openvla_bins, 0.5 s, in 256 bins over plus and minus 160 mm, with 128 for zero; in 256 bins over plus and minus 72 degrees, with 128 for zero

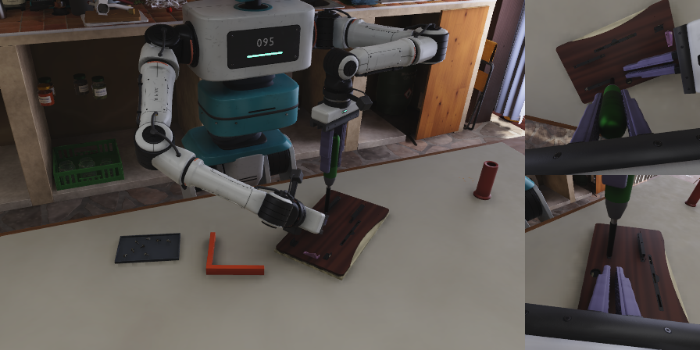R 147 112 1251, 46 15 87, 82 32 -49, 9. L 171 -27 1226, -2 85 52, -71 35 -60, 32. Base. Camera 774, 2 -85 -52

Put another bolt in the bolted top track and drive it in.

128 128 128 128 128 128 19 129 130 129 128 128 128 1 128 128 128
